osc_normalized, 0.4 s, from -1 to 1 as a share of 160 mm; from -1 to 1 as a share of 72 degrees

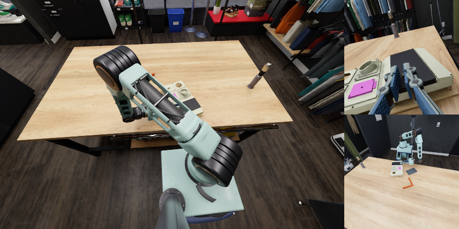R 383 70 835, 24 -95 -19, -97 -24 0, 11. Base. Camera -13 129 1427, 50 -5 -87, -9 -100 0

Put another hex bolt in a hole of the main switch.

[-0.001, 0.001, -0.038, 0.000, 0.000, 0.000, 0.84, 0.000, 0.000, 0.000]
